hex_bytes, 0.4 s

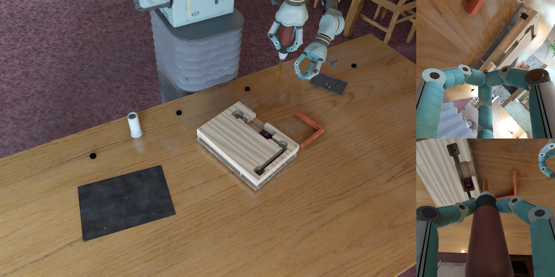R 256 627 907, 1 100 -1, 100 -1 2, 26, tips 0 -22 145, 21 11 146, -14 9 143. L 384 863 1026, -46 65 -61, 51 -37 -78, 0, tips 0 7 132, 7 -4 133, -6 -4 132. Base. Camera 1002, 1 77 64, 100 -1 0

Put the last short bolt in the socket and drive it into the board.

80C8148008057FF858EC580080080080080080080080080071F8488B477A735B7AFFE800800800800800800800800800800800800
